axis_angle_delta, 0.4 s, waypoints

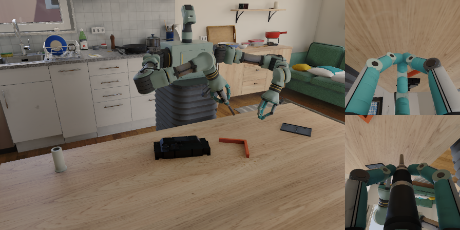R 448 -3 195, 0 52 -86, -96 24 14, 24, tips 0 -20 145, 17 9 145, -18 9 145. L 476 225 71, 2 -43 -90, 88 43 -19, 0, tips 0 7 147, 4 -3 146, -4 -3 146. Base. Camera 1375 -708 625, -83 38 -41, 42 91 -1

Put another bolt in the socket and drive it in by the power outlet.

right position: 0.0 0.0 0.1; gripper: 0.9; thumb: -0.1 2.4 -1.3; index: -2.3 -1.6 -1.6; middle: 2.3 -1.8 -1.6
left position: -2.7 -6.9 0.3; rotation: -0.16 0.50 0.85 40.9; gripper: 1.4; thumb: 0.0 -1.6 -1.0; index: -1.8 1.2 -1.4; middle: 1.9 1.2 -1.4
base: 0.0 0.0 0.0
